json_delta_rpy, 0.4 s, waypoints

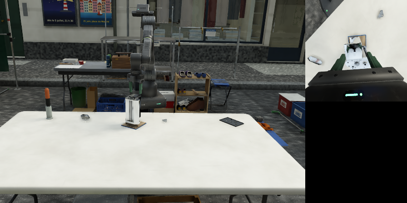R 442 -190 995, 0 0 -100, 72 70 0, 68. Base. Camera 2240 -551 1518, -92 25 -31, 25 97 2

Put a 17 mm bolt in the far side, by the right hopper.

{"arm": {"position": {"x": 25.0, "y": 148.4, "z": -4.0}, "rotation": {"roll": -0.1, "pitch": 0.0, "yaw": 0.5}, "grip": 0.12}, "base": {"forward": 0.0, "left": 0.1, "turn_left": 0.0}}
